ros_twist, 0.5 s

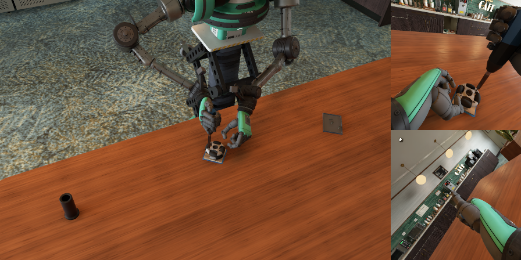R 505 -306 984, 88 47 5, 47 -88 8, 0, tips 65 95 80, 22 47 78, 5 46 77, -11 43 76, -30 52 79. L 462 -274 811, -5 -71 -70, -100 6 1, 12, tips 17 -27 106, 17 -67 108, 6 -43 74, -10 -40 66, -21 -39 60. Base. Camera 1253 -804 1810, -63 32 -70, 44 90 2

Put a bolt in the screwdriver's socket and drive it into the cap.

right_twist: {linear: {x: 0.002, y: 0.001, z: -0.009}, angular: {x: 0.00, y: -0.01, z: 0.00}}
right_gripper: {position: 0.000}
right_thumb: {thumb_x: 0.000, thumb_y: 0.000, thumb_z: 0.000}
right_index: {index_x: 0.000, index_y: 0.000, index_z: 0.000}
right_middle: {middle_x: 0.000, middle_y: 0.000, middle_z: 0.000}
right_ring: {ring_x: 0.000, ring_y: 0.000, ring_z: 0.000}
right_little: {little_x: 0.000, little_y: 0.000, little_z: 0.000}
left_twist: {linear: {x: 0.000, y: 0.000, z: 0.000}, angular: {x: 0.00, y: 0.00, z: 0.00}}
left_gripper: {position: 0.013}
left_thumb: {thumb_x: 0.000, thumb_y: 0.000, thumb_z: 0.000}
left_index: {index_x: 0.000, index_y: 0.000, index_z: 0.000}
left_middle: {middle_x: 0.000, middle_y: 0.000, middle_z: 0.000}
left_ring: {ring_x: 0.000, ring_y: 0.000, ring_z: 0.000}
left_little: {little_x: 0.000, little_y: 0.000, little_z: 0.000}
cmd_vel: {linear: {x: 0.000, y: 0.000}, angular: {z: 0.000}}
